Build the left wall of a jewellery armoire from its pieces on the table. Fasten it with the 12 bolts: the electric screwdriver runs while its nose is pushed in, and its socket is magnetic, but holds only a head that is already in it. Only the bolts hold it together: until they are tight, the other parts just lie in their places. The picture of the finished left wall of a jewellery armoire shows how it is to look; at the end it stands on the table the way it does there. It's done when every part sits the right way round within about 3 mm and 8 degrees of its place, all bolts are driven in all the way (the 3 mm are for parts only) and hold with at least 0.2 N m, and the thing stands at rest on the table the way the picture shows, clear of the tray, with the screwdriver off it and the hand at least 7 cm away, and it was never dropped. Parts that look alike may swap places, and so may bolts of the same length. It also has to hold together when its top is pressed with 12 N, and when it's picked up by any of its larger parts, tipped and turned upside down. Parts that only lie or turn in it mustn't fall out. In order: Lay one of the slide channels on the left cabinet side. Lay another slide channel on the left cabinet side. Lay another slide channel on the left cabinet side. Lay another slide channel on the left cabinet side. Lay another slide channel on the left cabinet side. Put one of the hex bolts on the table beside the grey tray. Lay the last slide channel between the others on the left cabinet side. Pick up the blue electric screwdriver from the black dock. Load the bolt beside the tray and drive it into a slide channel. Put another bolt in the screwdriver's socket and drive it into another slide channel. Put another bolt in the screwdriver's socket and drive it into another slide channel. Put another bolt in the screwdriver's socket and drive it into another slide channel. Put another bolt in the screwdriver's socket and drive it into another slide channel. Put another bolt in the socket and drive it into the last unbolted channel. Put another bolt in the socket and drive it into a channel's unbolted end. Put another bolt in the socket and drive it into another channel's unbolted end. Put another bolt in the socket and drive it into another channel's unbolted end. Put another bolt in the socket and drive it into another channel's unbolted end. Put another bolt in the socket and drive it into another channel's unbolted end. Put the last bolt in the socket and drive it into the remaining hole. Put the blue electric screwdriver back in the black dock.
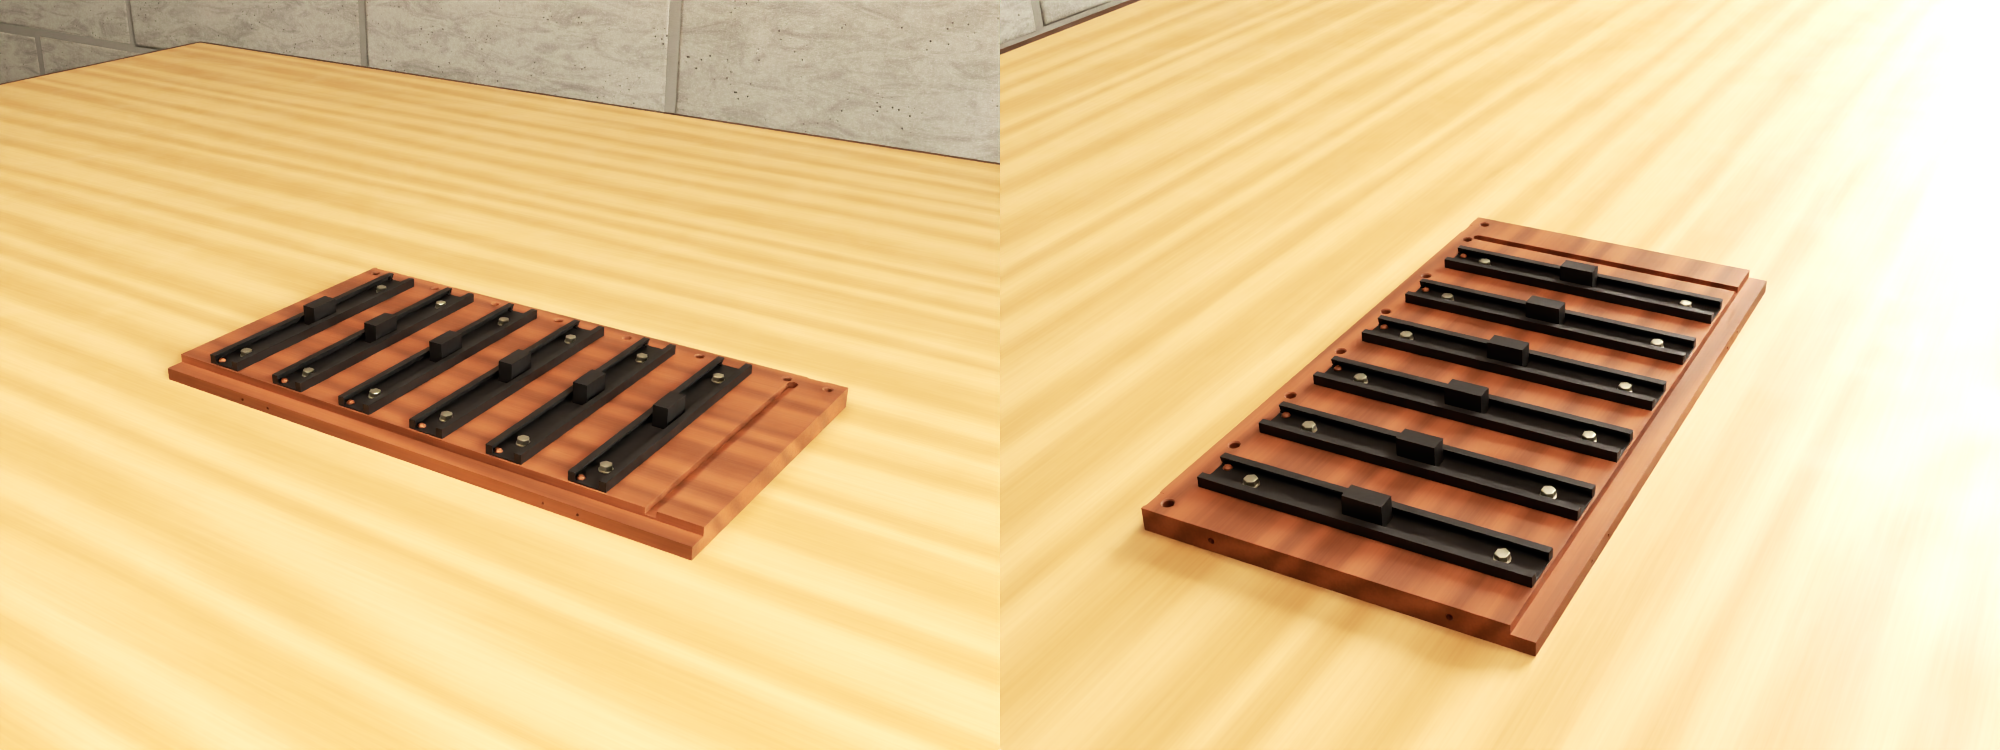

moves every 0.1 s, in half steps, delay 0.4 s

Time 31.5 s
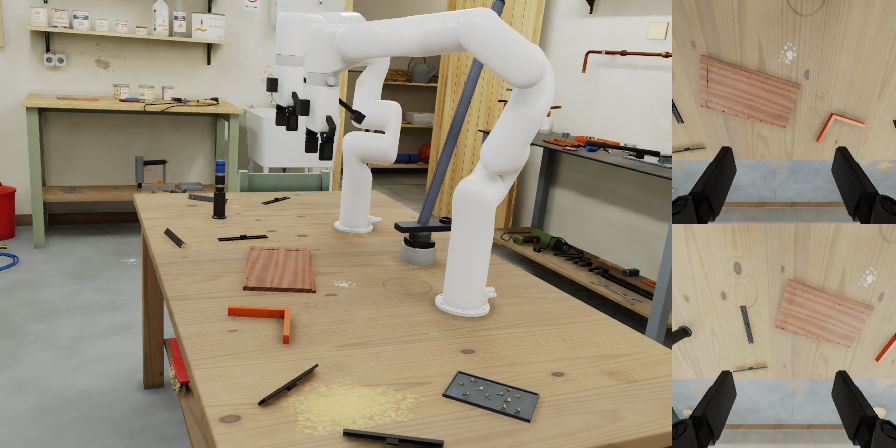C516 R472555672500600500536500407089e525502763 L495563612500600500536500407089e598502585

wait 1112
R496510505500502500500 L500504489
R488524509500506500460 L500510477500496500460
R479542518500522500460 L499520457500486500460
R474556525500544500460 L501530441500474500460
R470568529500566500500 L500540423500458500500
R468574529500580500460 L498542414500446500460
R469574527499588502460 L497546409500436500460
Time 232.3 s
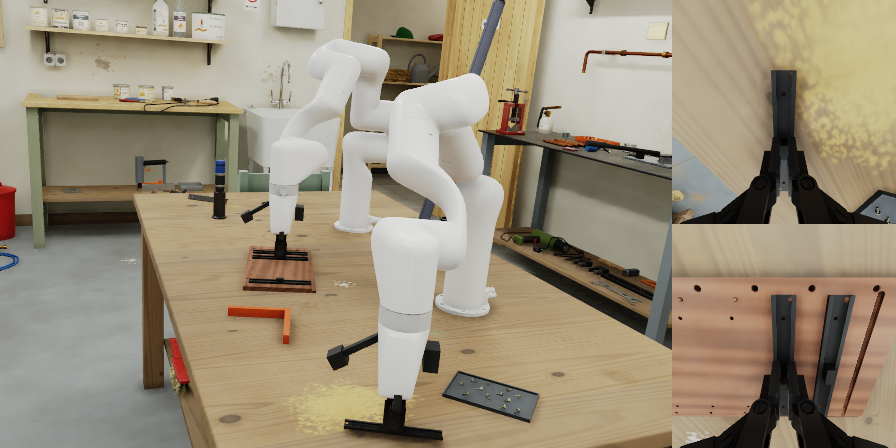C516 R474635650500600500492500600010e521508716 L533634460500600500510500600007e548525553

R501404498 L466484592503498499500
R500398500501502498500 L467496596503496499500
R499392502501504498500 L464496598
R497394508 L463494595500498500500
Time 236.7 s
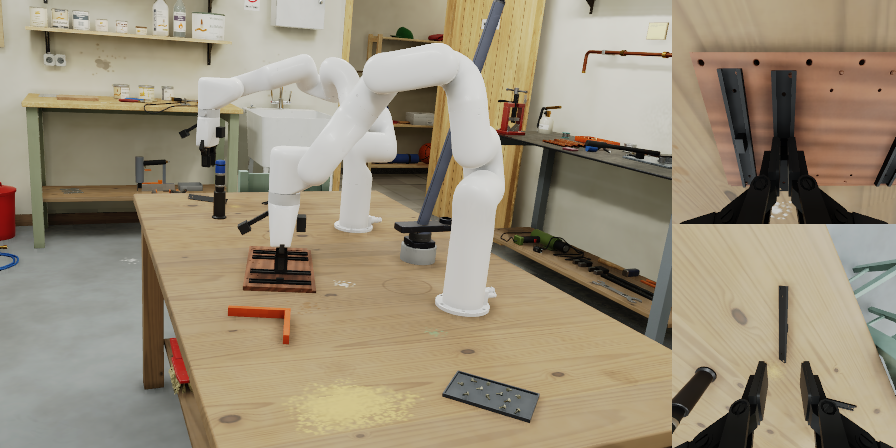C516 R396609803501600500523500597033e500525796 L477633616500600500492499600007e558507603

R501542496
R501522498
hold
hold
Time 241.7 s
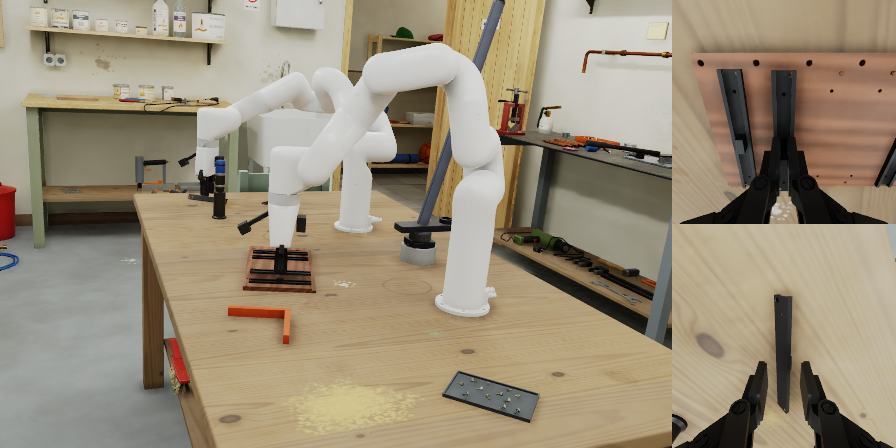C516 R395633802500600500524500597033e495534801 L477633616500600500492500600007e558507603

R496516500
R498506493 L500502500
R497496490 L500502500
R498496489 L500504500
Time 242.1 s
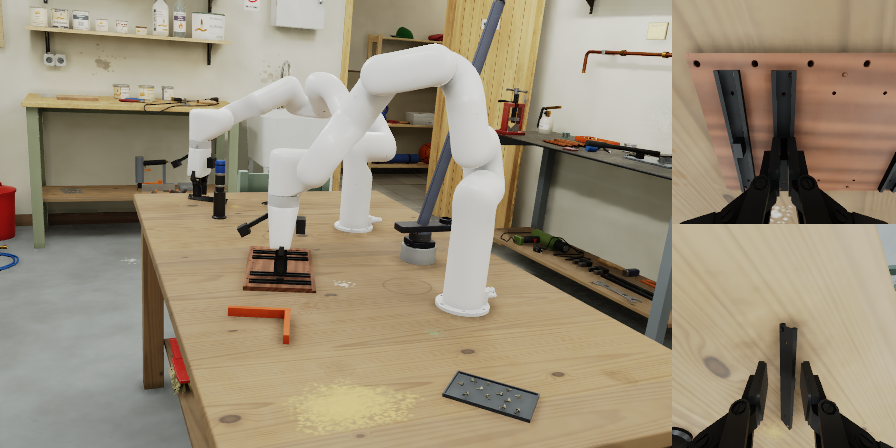C516 R389635803501600500524500597033e489539801 L477634616500600500492500600007e557507603

R498496489
R498496489
R499494487
R499496491
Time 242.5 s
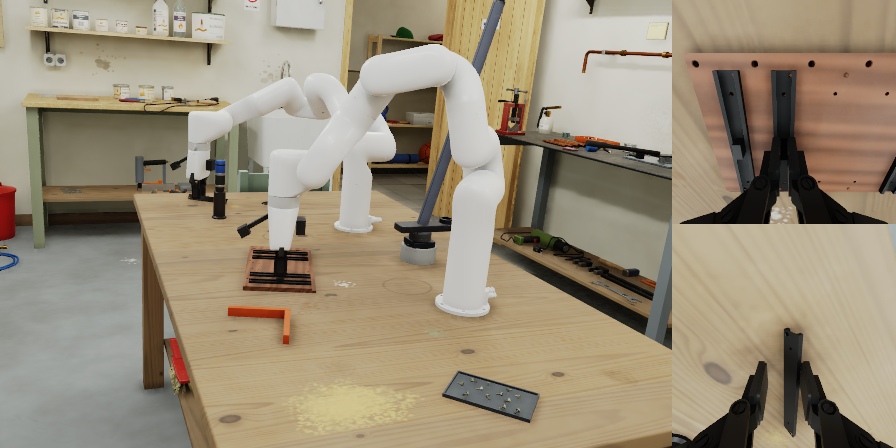C516 R388636802500600500524500597033e488540801 L477635616500600500492500600007e556507603

R499498491
R497498490
R498498489
R498500489
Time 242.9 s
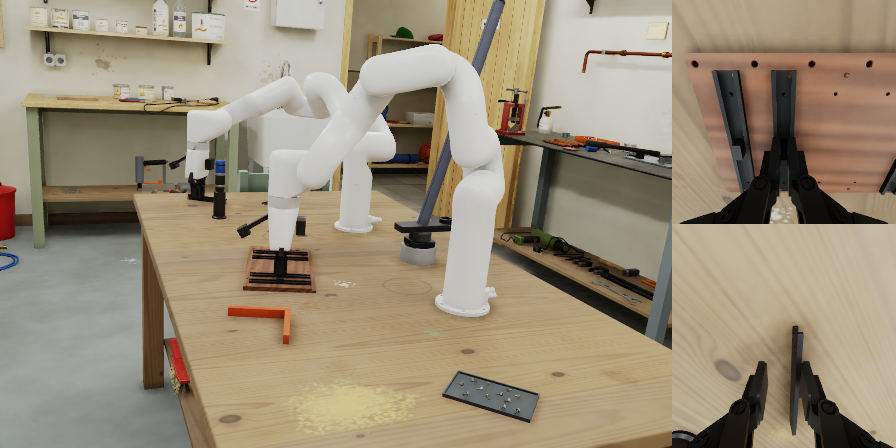C516 R388635799500600500524500597033e488539800 L477635616500600500492500600007e556508603

R502498494
R511494500
R521490506
R532492505
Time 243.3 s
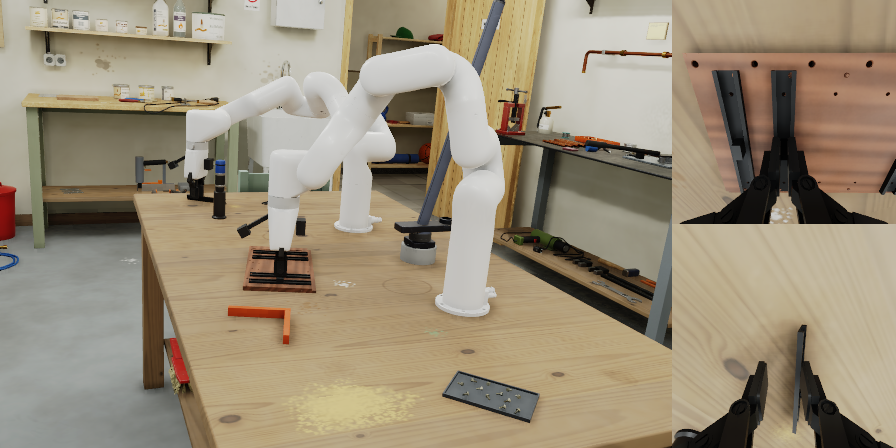C516 R387635797500600500524500597033e488539800 L477635616500600500492500600007e556508603

R531496503500500500483
R524496505
R515500501
hold
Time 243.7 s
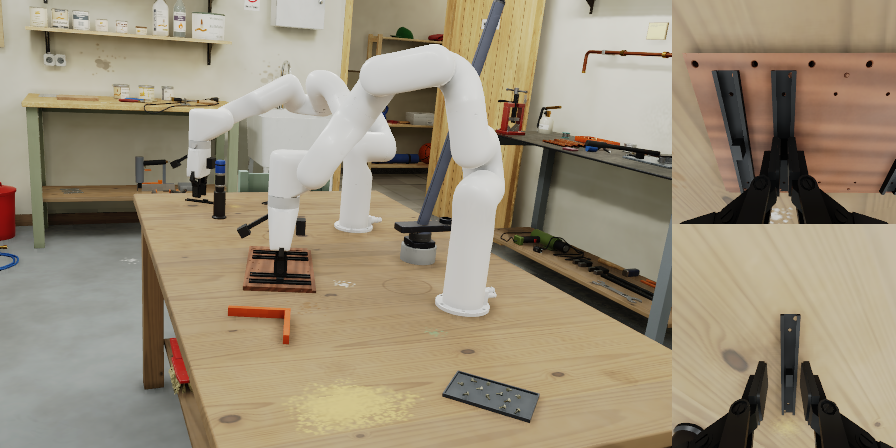C516 R390633797500600500524500597033e490537800 L477635616500600500492500600007e556508603

R503500499
hold
hold
hold
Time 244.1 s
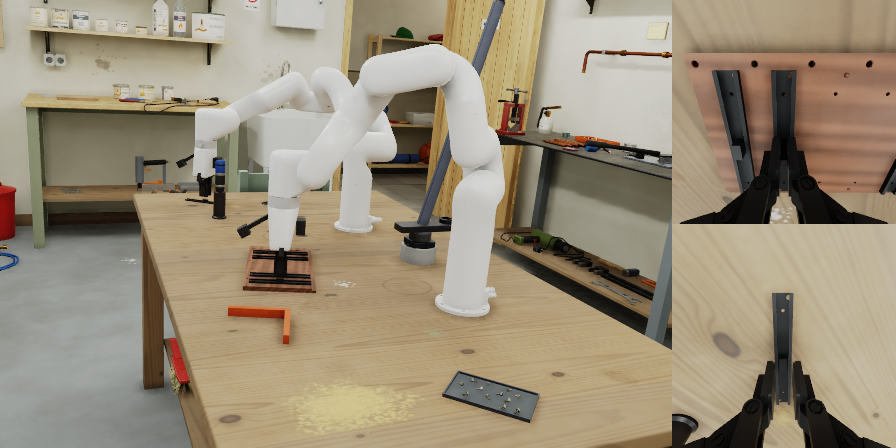C516 R395633798500600500524500597017e494534801 L477635616500600500492500600007e556508603

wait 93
R500506500 L500502500500500500514
R498518499 L500502500500500500509
R500526500 L500494500
R498520499 L499478497500498500500
R497510501499500502484 L507464488500494500497
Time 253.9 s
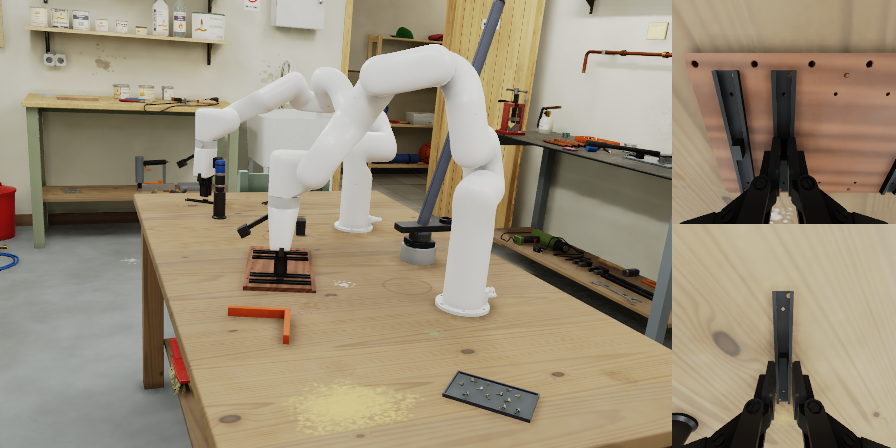C516 R395633798500600500524500597016e494534801 L477635616500600500492500600007e556508603

L520456473499488497500
L541464453497480497500
R500500500 L550474433495474496500
L559488421493470495500
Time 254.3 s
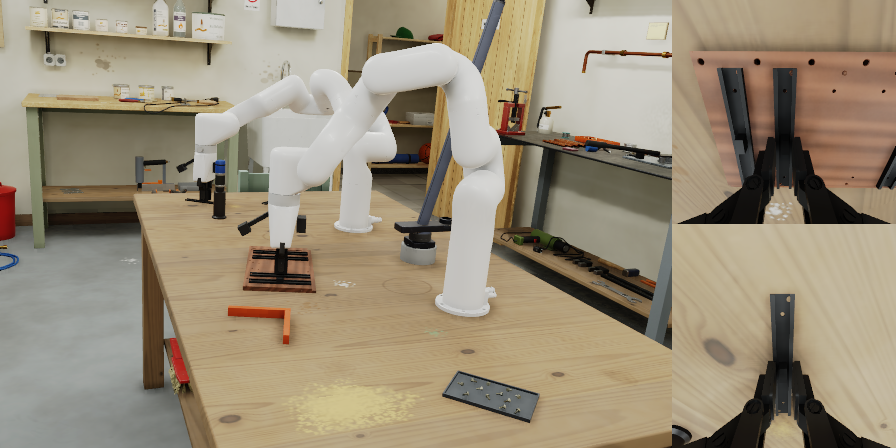C516 R395637798501600500524500597016e493536801 L477633616500600500492500600016e557507603

L561494420491466495500
L562500418491462495500
L559500420491460497500
L560498418489456496500
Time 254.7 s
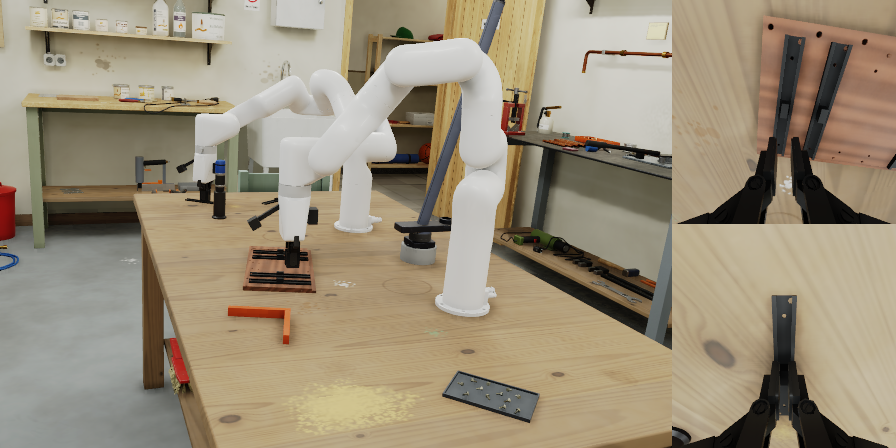C516 R395637798500600500524500597007e493536802 L486625605502600497476503597013e567503597

L561500422487456495500
L561502422486454497500
L565504422485452499500
L562502425485452499500
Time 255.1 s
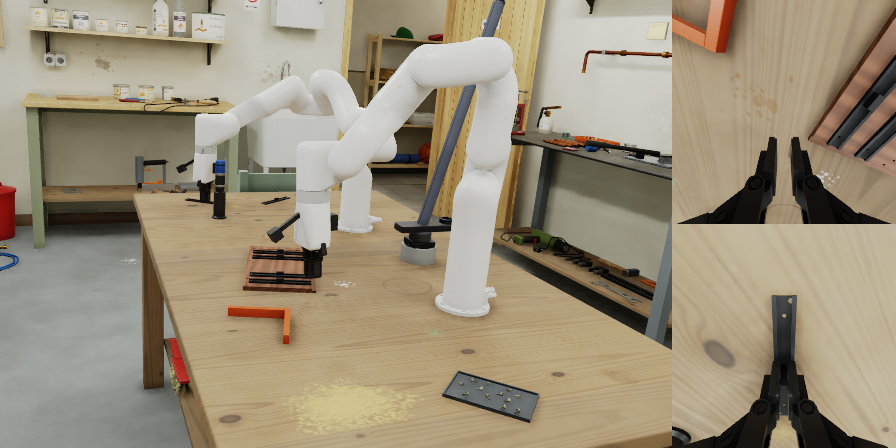C516 R395638798500600500524500597007e493536802 L499625587506599492450510586013e578501592

L562502425484452498500
L560500424481452499500
L561500420480452501500
L561500422482452504500
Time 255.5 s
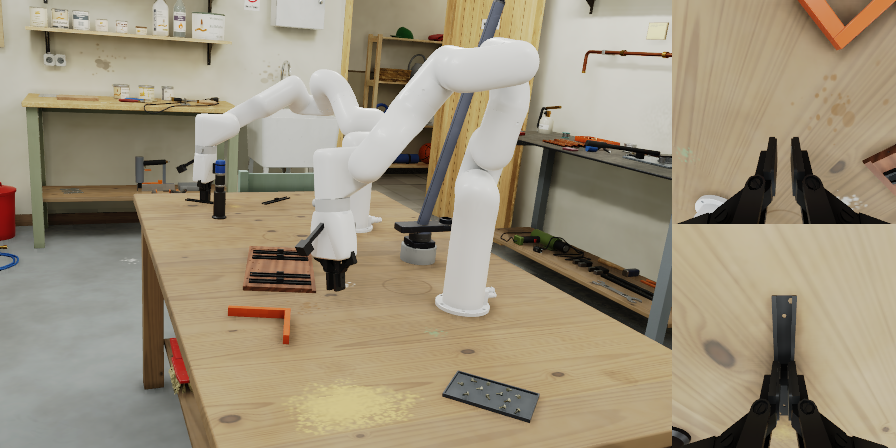C516 R395638798500600500524500597007e493536802 L510625572511598486426517566013e587501589

L563500421480450503500e521502501
L562500423480452503500
L563498421480454503500
L567498422479458505500
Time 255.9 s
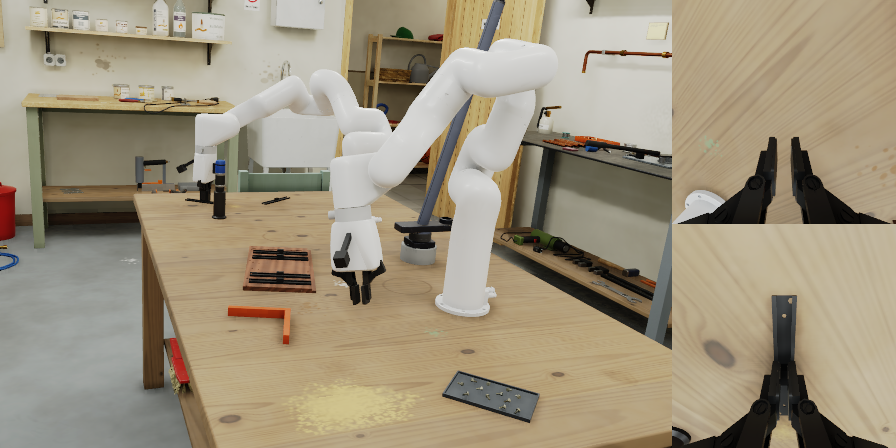C516 R395638798500600500524500597007e493536802 L525625554517596478407523528013e594501589

L566498420479458505500
L562498423481460506500
L563496416478462507500
L557496419480466508500
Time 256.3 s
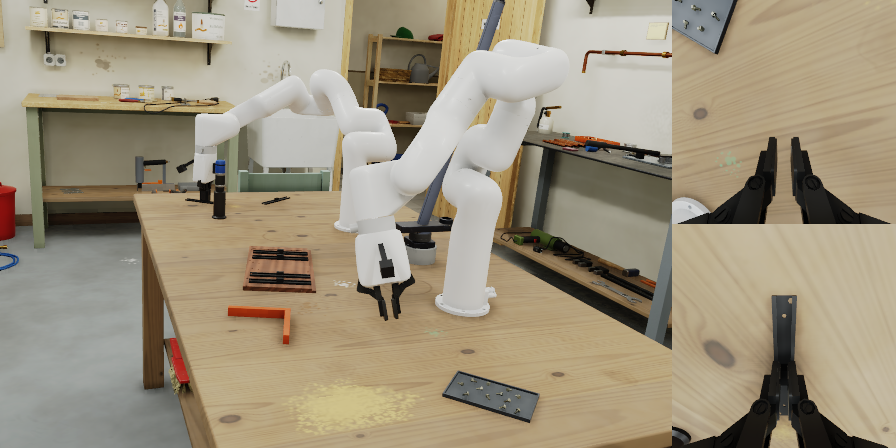C516 R395638798500600500524500597007e493536802 L539625537523593472403521490013e597502590

L557496419483468506500
L558500417483470506500
L556506423483474505500
L547518436488480504500
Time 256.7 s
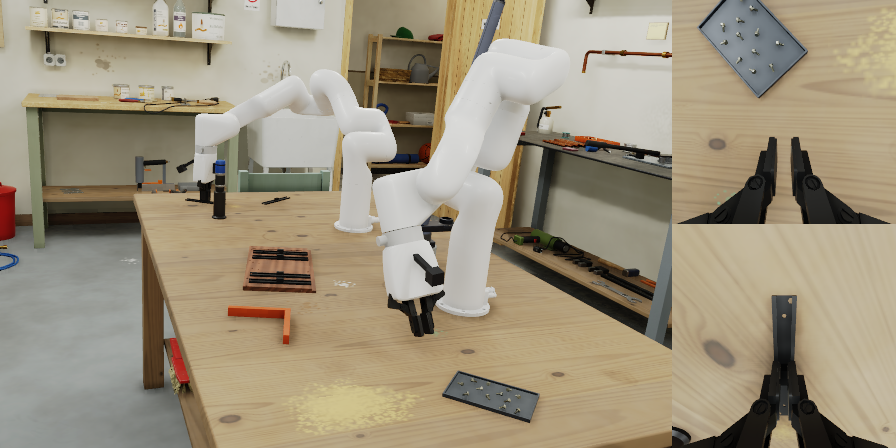C516 R395637798500600500524500597007e493536802 L553625520527590466409513460013e596502591

L534534455490486503500
L519540477493492502500
L505532493
L499520497
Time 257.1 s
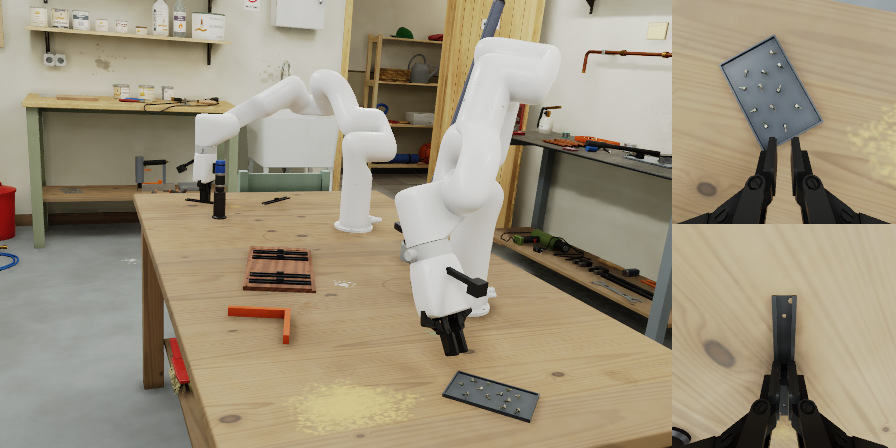C516 R395638798500600500524500597007e493536802 L564626503531587463420504441013e590501587

L497510501
hold
hold
hold
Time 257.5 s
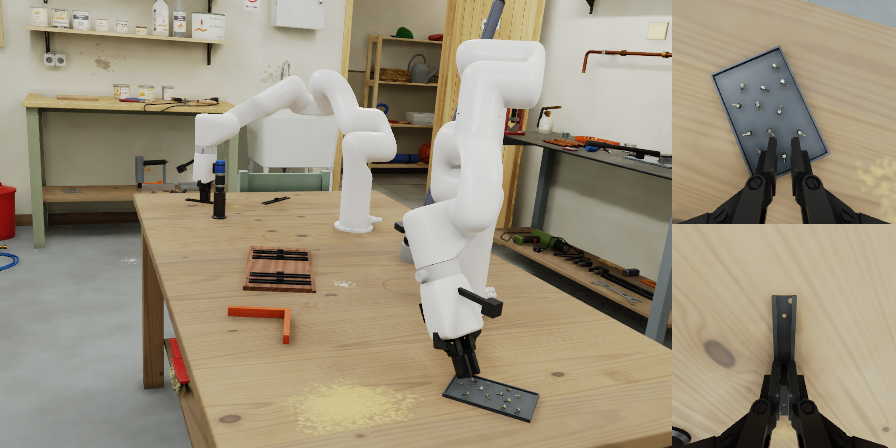C516 R395637797500600500524500597007e493536802 L568632498532586461423500436013e579502579

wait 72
R500492500 L500504500500496500500
R501478498 L503512499500490500500
R500456500500496500500 L500516500500488500500
R500436500500488500500 L500512500
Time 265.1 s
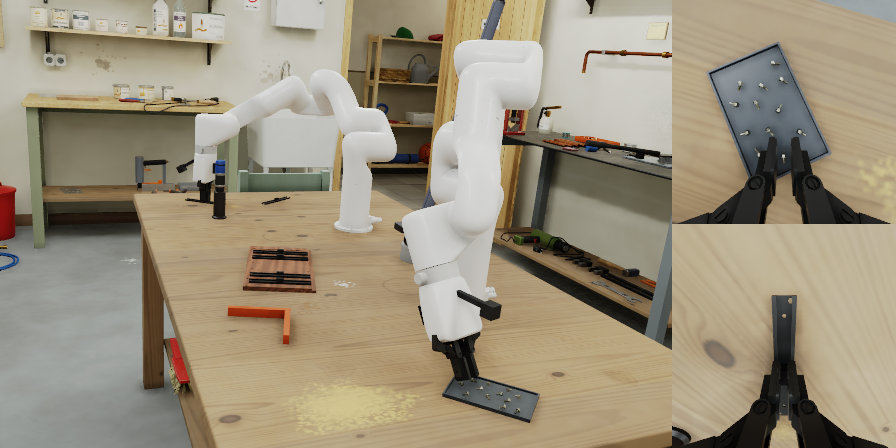C516 R395638798500600500524500597007e493536802 L568634498532586461423500437013e578503578

R497418501500482500500 L500506500
R497404501501478498500 L502506501
R500396500499474497500 L500504500
R502396501498472499500
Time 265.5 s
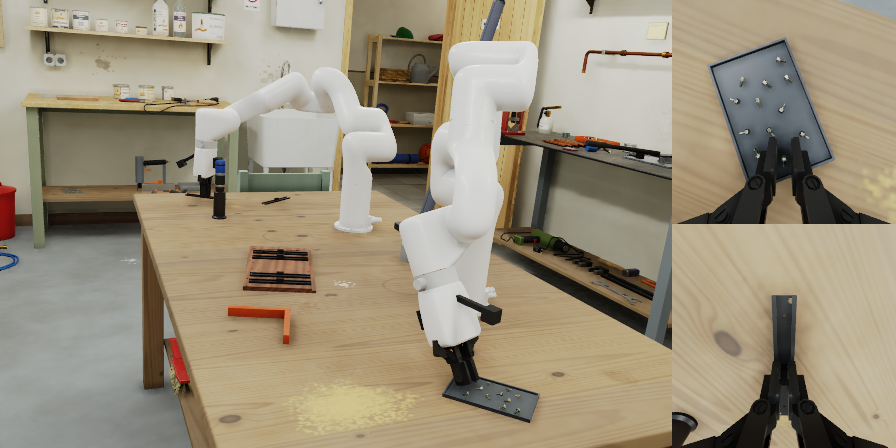C516 R395631797500600500521500598007e495534801 L568636498534586463427500432013e575503576

R503396499500470500500
R504394495501466498500
R512408479499464497500
R526428452499464497500
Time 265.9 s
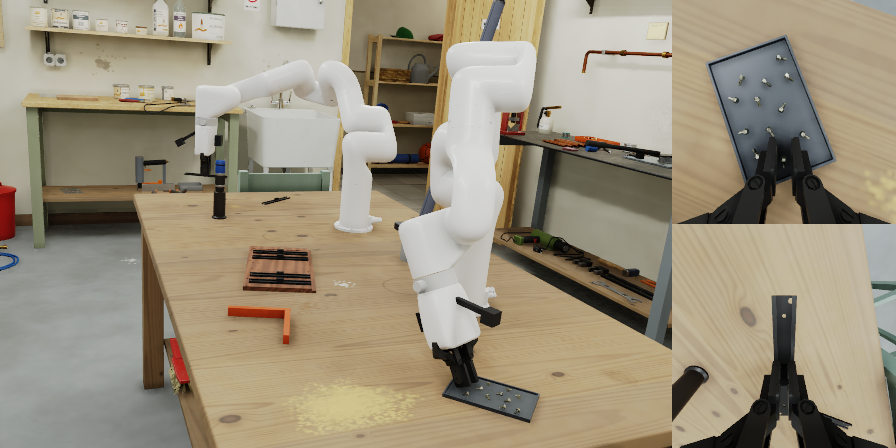C516 R395611798500600500504500600007e499528798 L568637498534586463427500432013e574504576

R537450428501460498500
R540472415500460500500
R547490413499460497500
R546494408498458499500
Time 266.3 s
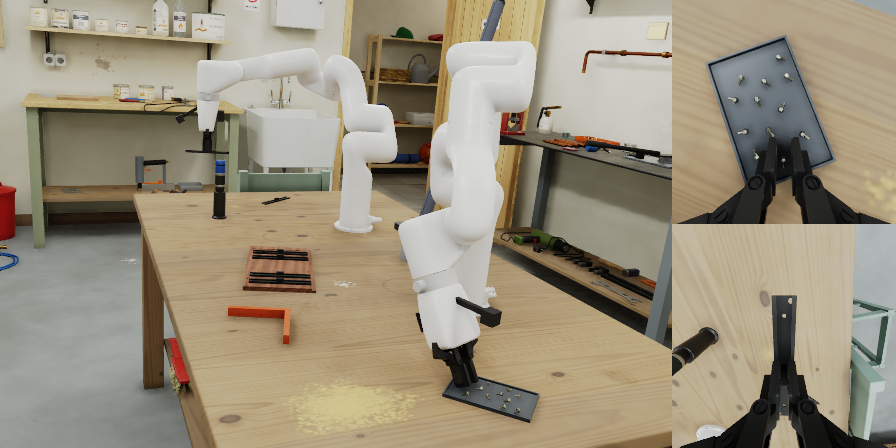C516 R396592796500600500483500599007e503523795 L568637498534586463427500432013e574504576

R547498400500454500500
R548502405500456500500
R548504405498454499500
R547504407499452497500
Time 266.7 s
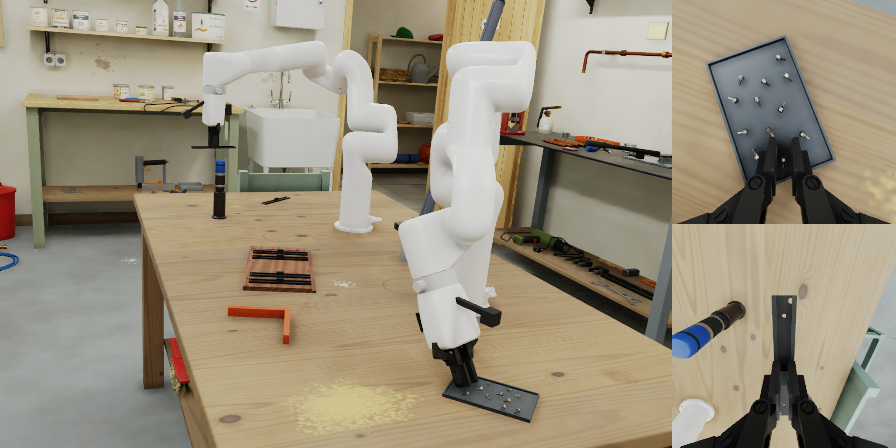C516 R406585776500600500451500587007e510518792 L568637498534586463427500432013e574504576

R547502407501452498500e501510513
R549498407500452500500
R550498410498452499500
R549498401498450499500e483508505
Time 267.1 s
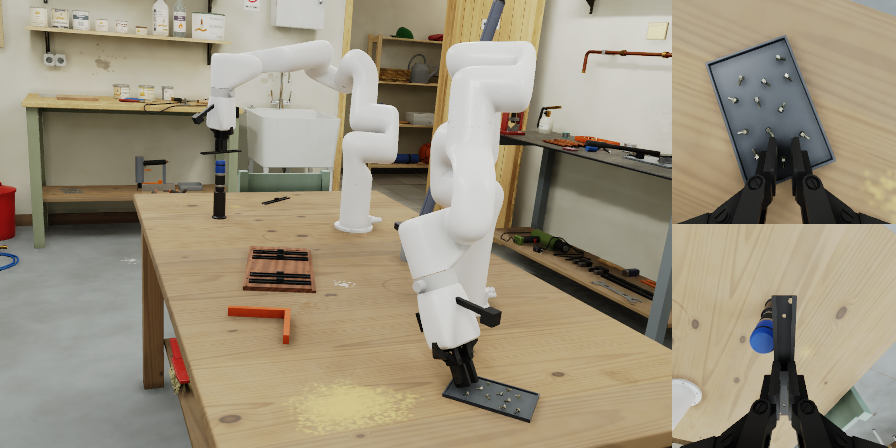C516 R416585756500600500425500566007e516516792 L568637498534586463427500432013e574504576

R549500401501450498500
R550500403501450498500
R547498407500452500500e469504493
R545500408498450499500
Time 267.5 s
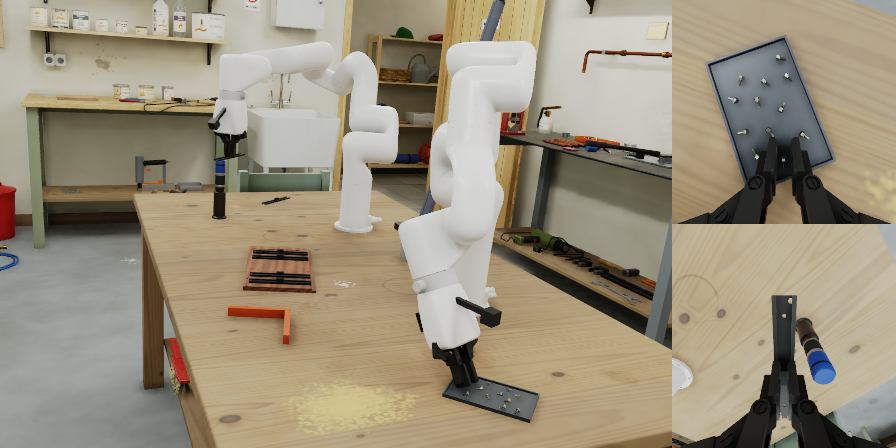C516 R426585736500600500406500535007e516518794 L568637498534586463427500432013e574504576

R545500408498450499500
R546502408500450500500e461496477
R548500411500452500500
R547498413498452499500
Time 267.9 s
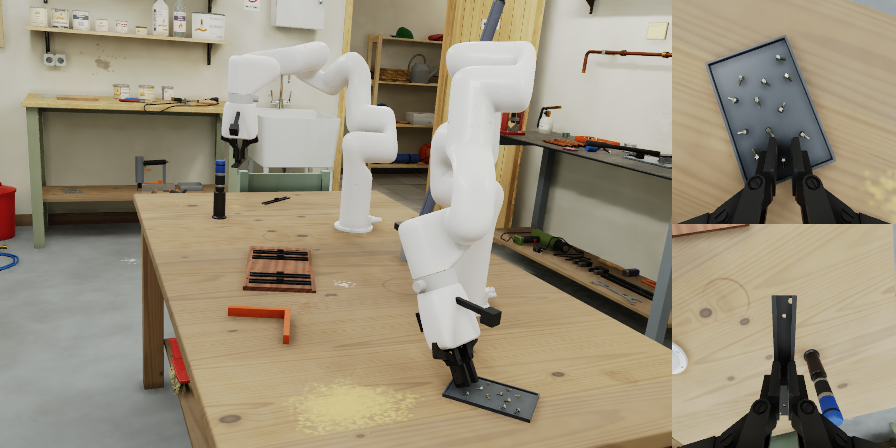C516 R436585715500600500400500499007e510519793 L568637498534586463427500432013e574504576

R548498409498452499500e461492460
R548502405500452500500
R548502403500452500500
R546500404497456501500e468488437
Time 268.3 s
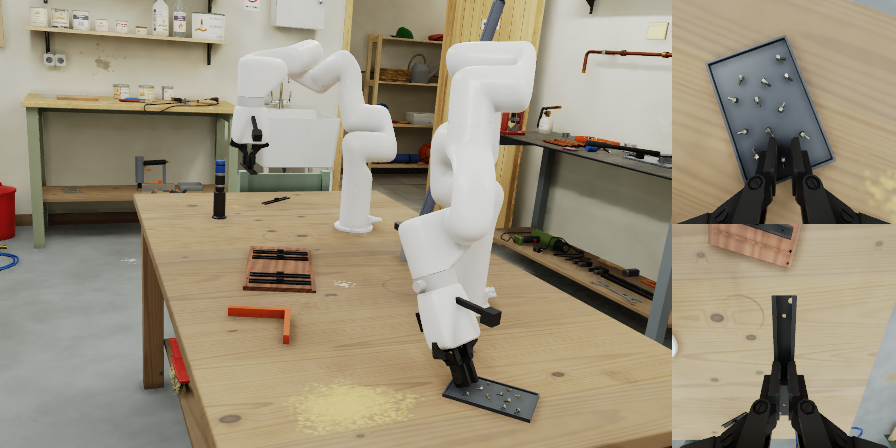C516 R445585698500600501406501467007e502518788 L568637498534586463427500432013e574504576

R545500406497458501500
R549500407498456499500
R548500409498458499500e482492427
R546500404498458499500
